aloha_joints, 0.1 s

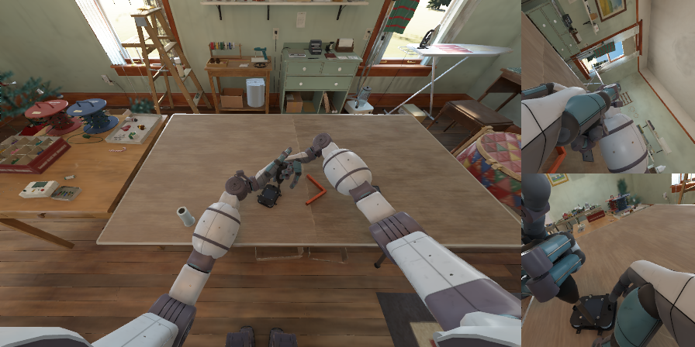R joints 54 24 -33 65 90 -90 -22, 667 -110 825, -67 32 -67, 53 84 -12, 46, tips 22 12 152, 21 103 153, 9 54 93. L joints 26 6 -21 95 98 -51 16, 596 -147 969, -34 -93 16, -94 35 3, 0, tips 87 -116 98, 31 -46 92, 7 -43 83. Torso joints 522. Base. Head 0 50. Camera 161 0 1492, 64 0 -77, 0 -100 0
[0.452, 0.108, -0.359, 1.652, 1.718, -0.893, 0.273, 0.00, 0.087, -0.116, 0.098, 0.031, -0.046, 0.092, 0.007, -0.043, 0.083, 0.951, 0.423, -0.581, 1.137, 1.565, -1.571, -0.389, 0.39, 0.022, 0.012, 0.152, 0.021, 0.103, 0.153, 0.009, 0.054, 0.093, 0.522, 0.000, 0.000, 0.000, 0.000, 0.874]

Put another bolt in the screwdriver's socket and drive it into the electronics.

[0.455, 0.111, -0.361, 1.652, 1.712, -0.891, 0.277, 0.00, 0.083, -0.118, 0.098, 0.032, -0.047, 0.087, 0.007, -0.045, 0.079, 0.950, 0.423, -0.581, 1.137, 1.565, -1.571, -0.389, 0.38, 0.022, 0.012, 0.153, 0.022, 0.103, 0.153, 0.009, 0.054, 0.093, 0.522, 0.000, 0.000, 0.000, 0.002, 0.876]
